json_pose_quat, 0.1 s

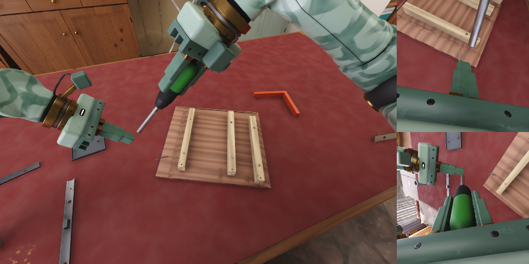R 490 -1 1016, -1 64 -77, 44 -69 -57, 30. L 491 124 880, 0 -71 -71, -100 -1 0, 0. Base. Head -8 50. Camera 218 -10 1205, 64 -9 -77, -13 -99 0
{"right": {"position": [0.490, -0.001, 1.016], "rotation": [0.330, -0.917, -0.214, -0.071], "gripper": 0.030}, "left": {"position": [0.491, 0.124, 0.880], "rotation": [0.272, 0.656, -0.650, 0.271], "gripper": 0.000}, "base": [0.000, 0.000, 0.000], "head": [-0.133, 0.874]}

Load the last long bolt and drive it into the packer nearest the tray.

{"right": {"position": [0.490, -0.008, 1.025], "rotation": [0.331, -0.916, -0.214, -0.071], "gripper": 0.020}, "left": {"position": [0.503, 0.140, 0.874], "rotation": [0.252, 0.664, -0.658, 0.251]}, "head": [-0.131, 0.874]}
